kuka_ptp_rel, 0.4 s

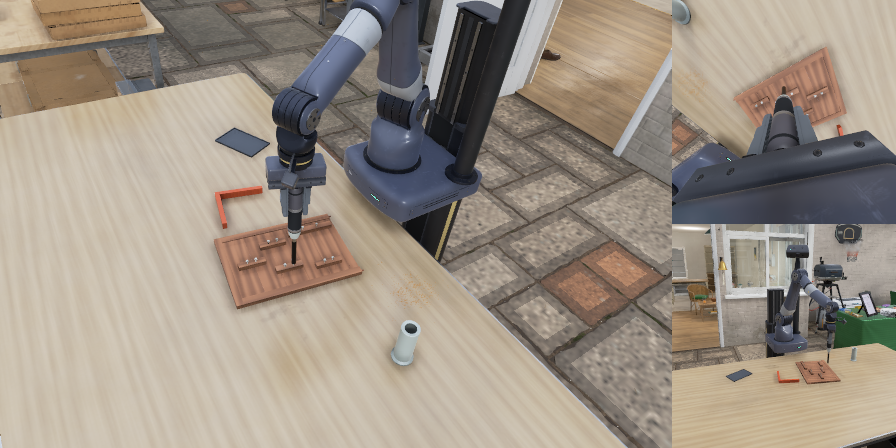R joints -23 30 86 0 64 -48, 470 174 989, 0 1 -100, 94 -34 -1, 30. Torso joints 500. Base. Camera 844 817 1641, -44 -59 -68, -84 54 8

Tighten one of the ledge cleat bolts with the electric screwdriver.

PTP_REL {A1 2.70, A2 1.73, A3 1.58, A4 0.01, A5 -3.30, A6 -2.73}
GRIP(0.8)
